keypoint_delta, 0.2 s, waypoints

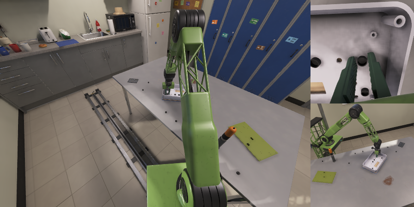R 126 734 841, 0 100 -2, -100 0 -8, 21. Base. Head -4 46. Camera 745, 0 72 69, 100 0 0

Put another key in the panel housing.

R500498500509501501491501499
